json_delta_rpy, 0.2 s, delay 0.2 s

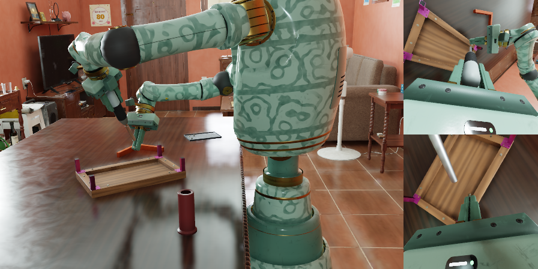R 509 40 76, -3 59 -80, 100 3 -1, 2. L 494 175 256, 1 -57 -82, -32 -78 54, 32. Base. Camera -227 1250 483, 36 -90 -26, -93 -37 -3

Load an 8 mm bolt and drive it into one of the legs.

{"right": {"position": {"x": -0.2, "y": 0.3, "z": 1.4}, "grip": 0.00}, "left": {"position": {"x": 2.6, "y": -5.8, "z": -9.0}, "rotation": {"roll": -0.4, "pitch": 0.3, "yaw": 0.7}, "grip": 0.21}}
